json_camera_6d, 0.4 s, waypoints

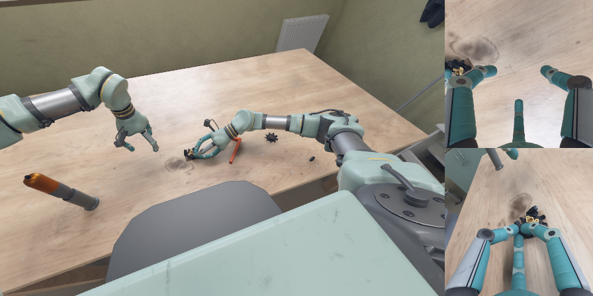R -99 25 644, -81 55 21, 13 -19 97, 7, tips 0 -9 145, 11 6 146, -11 6 146. L -292 -19 596, 0 58 81, -88 39 -28, 83, tips 0 50 147, 43 -25 146, -43 -25 146. Base. Camera 1336, 0 -57 -82
{"right": {"position": [-0.099, 0.025, 0.644], "rotation": [-0.572, -0.816, -0.086, 0.125, -0.191, 0.974], "gripper": 0.007, "thumb": [0.000, -0.009, 0.145], "index": [0.011, 0.006, 0.146], "middle": [-0.011, 0.006, 0.146]}, "left": {"position": [-0.292, -0.019, 0.596], "rotation": [0.479, 0.716, -0.509, -0.878, 0.390, -0.278], "gripper": 0.083, "thumb": [0.000, 0.050, 0.147], "index": [0.043, -0.025, 0.146], "middle": [-0.043, -0.025, 0.146]}, "base": [0.000, 0.000, 0.000]}

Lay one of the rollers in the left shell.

{"right": {"position": [-0.100, 0.025, 0.643], "rotation": [-0.569, -0.818, -0.085, 0.120, -0.184, 0.976], "gripper": 0.000, "thumb": [0.000, -0.008, 0.145], "index": [0.002, 0.004, 0.141], "middle": [-0.001, 0.003, 0.141]}, "left": {"position": [-0.292, -0.020, 0.596], "rotation": [0.479, 0.716, -0.509, -0.878, 0.390, -0.278], "gripper": 0.083, "thumb": [0.000, 0.050, 0.147], "index": [0.043, -0.025, 0.146], "middle": [-0.043, -0.025, 0.146]}, "base": [0.000, 0.001, 0.000]}
